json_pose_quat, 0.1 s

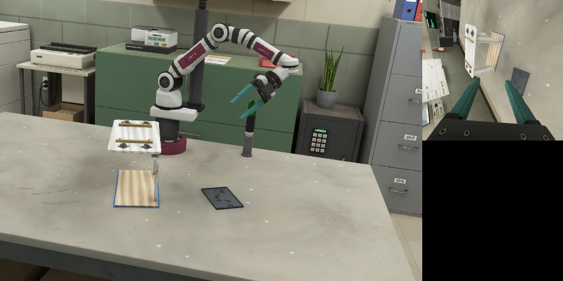R 250 314 274, 49 -61 -62, -31 54 -78, 58. Camera 1778 473 669, -94 -15 -32, -19 98 9
{"arm": {"position": [0.250, 0.314, 0.274], "rotation": [0.163, -0.257, 0.862, -0.404], "gripper": 0.058}}

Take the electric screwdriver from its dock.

{"arm": {"position": [0.215, 0.352, 0.280], "rotation": [0.210, -0.231, 0.884, -0.348]}}
